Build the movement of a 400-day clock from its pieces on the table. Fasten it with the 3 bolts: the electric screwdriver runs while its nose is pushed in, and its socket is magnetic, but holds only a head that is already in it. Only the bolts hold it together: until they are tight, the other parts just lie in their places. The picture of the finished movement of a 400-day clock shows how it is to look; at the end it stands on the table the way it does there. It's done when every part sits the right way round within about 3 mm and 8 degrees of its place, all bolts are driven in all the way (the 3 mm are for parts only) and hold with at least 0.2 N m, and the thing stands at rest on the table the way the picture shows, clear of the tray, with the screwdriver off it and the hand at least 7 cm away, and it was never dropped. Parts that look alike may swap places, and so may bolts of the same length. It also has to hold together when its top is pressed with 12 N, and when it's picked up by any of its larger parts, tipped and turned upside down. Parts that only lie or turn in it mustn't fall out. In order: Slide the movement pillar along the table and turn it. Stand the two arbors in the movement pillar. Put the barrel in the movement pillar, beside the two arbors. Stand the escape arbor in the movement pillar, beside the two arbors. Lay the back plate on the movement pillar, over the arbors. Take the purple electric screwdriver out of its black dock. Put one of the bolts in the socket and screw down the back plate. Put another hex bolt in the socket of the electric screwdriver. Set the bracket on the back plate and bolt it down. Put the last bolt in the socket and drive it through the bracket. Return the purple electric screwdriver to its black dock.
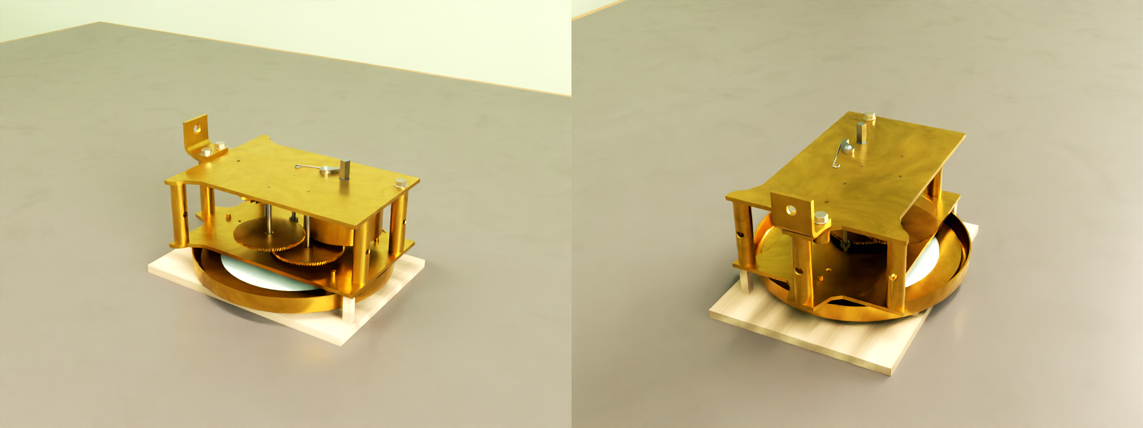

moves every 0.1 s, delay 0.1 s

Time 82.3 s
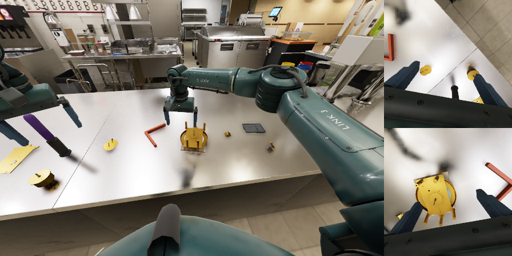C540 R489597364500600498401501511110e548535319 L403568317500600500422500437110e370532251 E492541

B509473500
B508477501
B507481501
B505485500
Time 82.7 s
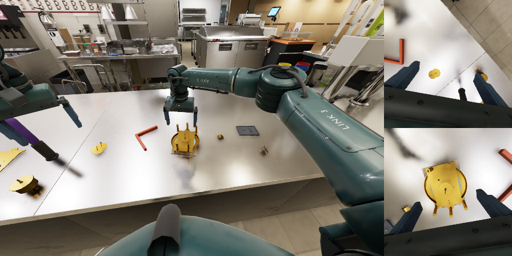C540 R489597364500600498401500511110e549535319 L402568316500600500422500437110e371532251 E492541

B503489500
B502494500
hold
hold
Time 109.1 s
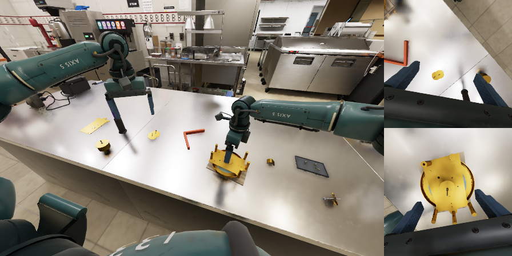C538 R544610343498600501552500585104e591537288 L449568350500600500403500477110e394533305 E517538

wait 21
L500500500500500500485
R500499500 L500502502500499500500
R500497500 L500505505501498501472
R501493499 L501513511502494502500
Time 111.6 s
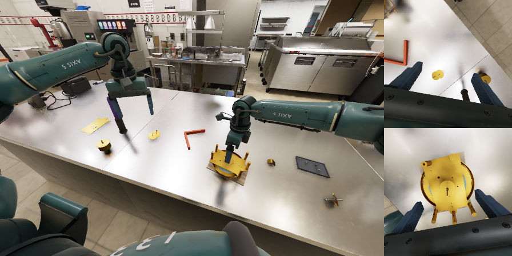C538 R544610343498600501552500585104e591537287 L449569351500600500403500476095e394533305 E517538

R503489498500501500500 L502520517503491504476
R511485494500503500500e510487493 L502528523505487505500
R519482489500504500500 L503533527506485505479
R528480485500506500500 L504535528507484506500
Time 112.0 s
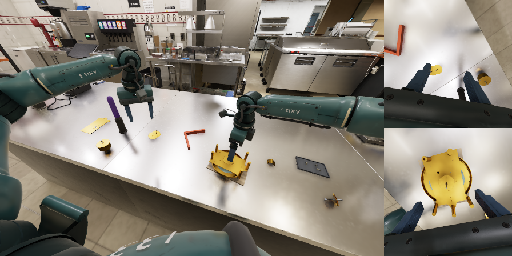C538 R547605341498600501555500584104e594534286 L451579359494600505408496461062e398535309 E517538

R534481482500507500500 L503537529507483506488
R538481479499508500500 L503536529508483505500
R539480478499509500500 L503535530508483505500
R539479478500509500500 L503535532509484504500
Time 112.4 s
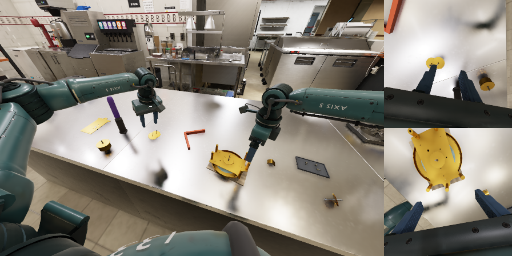C538 R562596333498600501564500577104e606528276 L452595372483598512421494439045e405539315 E517538

R539480479500508500500 L503536532510484504500e525510515
R537481479499508500500 L501535529509486504500
R537481478499508500500 L500533525508488503503
R537482478499508500500 L498526517505492502500
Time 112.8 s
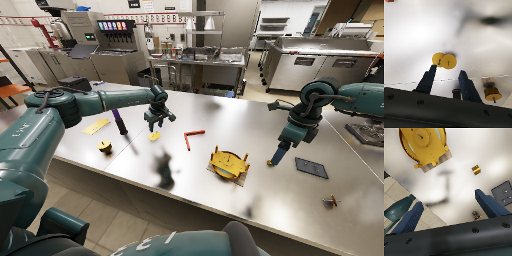C538 R579589323498600502573500568104e618525262 L453613385473595519437498422045e416545322 E517538

R538480478500509500500 L497518510503496501496
R537480478500509500500 L498510505502498500500
R538479478499508500500 L499505502
R537480478499508499500 L500501500
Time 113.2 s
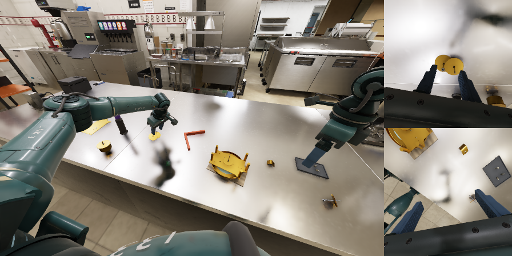C538 R596580314498600502581501558104e627525247 L453620389471593521442500418044e421549324 E517538

R536481479499508499500
R530483482499507500500 L500500500
R525487485500506500500
R517492490
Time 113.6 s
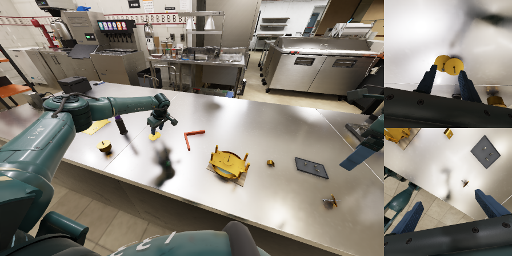C538 R610572305498600502587501549104e631526235 L453620389471593521442501418044e421550323 E517538

R508495495e499498494
R503498499499501500500
hold
R500500500
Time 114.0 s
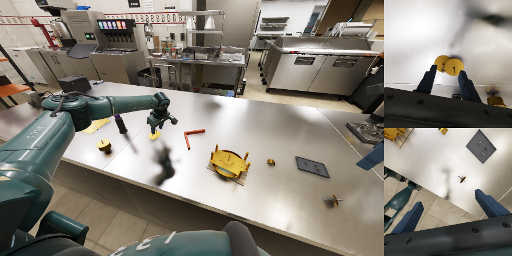C538 R614569303498600501588501547104e632525231 L453618389471593521442501418044e420549323 E517538

hold
hold
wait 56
L498501500
L495503501
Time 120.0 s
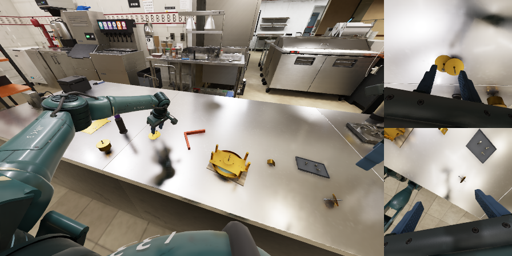C538 R614569303498600501588501547104e632525231 L453618389471593521442501418044e420549323 E517538

L492508503
L490513504499499499500
L491515504
L494513504
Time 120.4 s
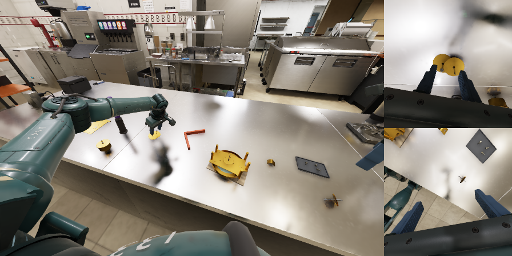C538 R614569303498600501588501547104e631525231 L450622390472594520443500418044e420551323 E517538

L497509503
L499505501
hold
hold
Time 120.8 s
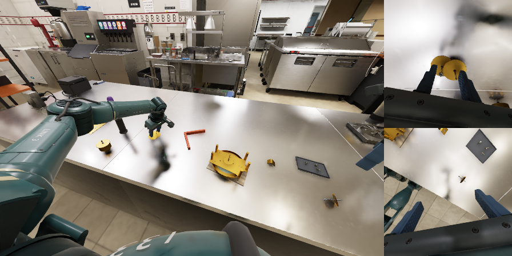C538 R614569303498600501588501547104e631525231 L448626391472594520443500418044e421553323 E517538

L500500500500500500479
hold
hold
hold
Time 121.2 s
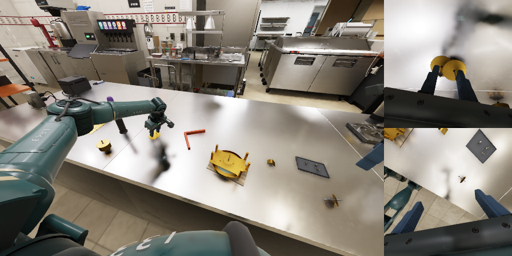C538 R614569303498600501588501547104e631525231 L448626391472594520443500418033e421553323 E517538

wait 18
L500499500
L500497500
L501493500
L501488500
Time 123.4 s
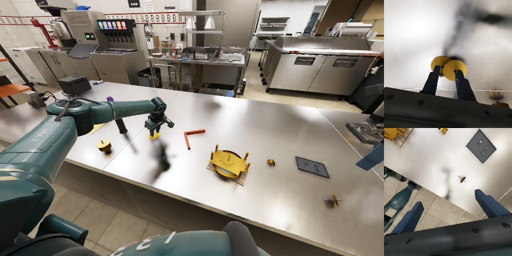C538 R614569303498600501588501547104e632525231 L448626391472594520443500418032e420552323 E517538

L503483499500498499500
L507480497501495498500e499487500
L513475494502490497500
L519472492502485495500
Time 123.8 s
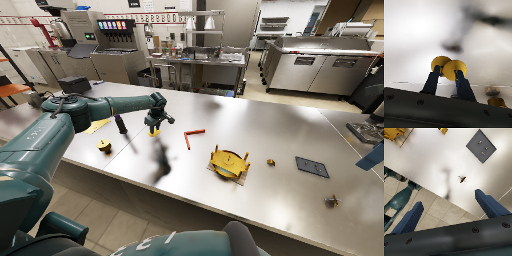C538 R614570303498600501588501547104e632525231 L450620391473594520446502416032e420550323 E517538

L526469490503481494500
L531468488503479493500
L534472485503478493500
L534479483503477493500
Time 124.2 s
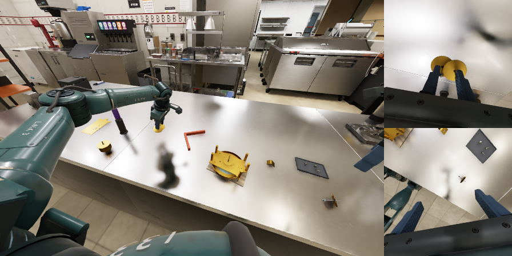C538 R614571303498600501588501547104e632525231 L461607387476596517470509405032e422545324 E517538

L537489482502477493500
L541496481502477493500
L543499481502477494500
L542499481501477494500
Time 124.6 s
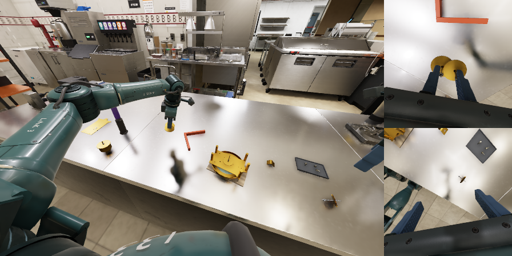C538 R614571303498600501588501547104e632525231 L477601379481597513506515401032e428543326 E517538

L544499480501476494500
L544500480501476494500
L544501480501477494500e526500503
L544501480501477494500
